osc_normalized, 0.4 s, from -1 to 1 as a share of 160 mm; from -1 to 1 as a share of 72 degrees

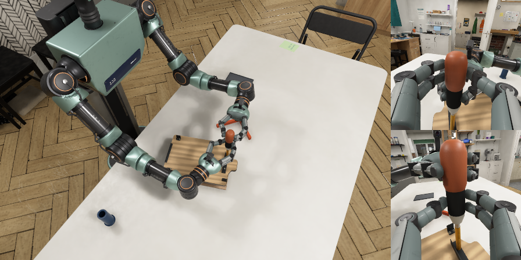R 636 -36 207, 19 98 -1, 98 -19 -1, 23, tips 0 -20 145, 12 20 146, -12 20 146. L 638 -25 256, 16 -99 -1, -99 -16 2, 27, tips 0 22 145, 12 -22 146, -12 -22 146. Base. Camera 829 -524 1088, -32 46 -83, 86 51 -5

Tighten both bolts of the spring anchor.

[-0.001, -0.001, -0.049, 0.001, -0.001, -0.002, 0.88, 0.000, 0.000, 0.000, 0.000, 0.000, 0.000, 0.000, 0.000, 0.000, -0.001, -0.002, -0.050, 0.000, 0.000, 0.000, 0.80, 0.000, 0.000, 0.000, 0.000, 0.000, 0.000, 0.000, 0.000, 0.000, 0.000, 0.000, 0.000]
